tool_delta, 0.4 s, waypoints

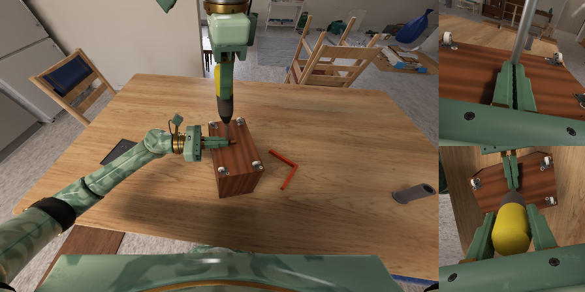R 8 174 281, -1 100 -1, -13 1 99, 37. L 16 366 282, 100 2 5, 5 0 -100, 2. Base. Head 0 54. Camera 561, 0 81 59, 100 0 0

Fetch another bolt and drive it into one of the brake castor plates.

R500500500500500500463 L499500500500499500514 B500500500 E500499
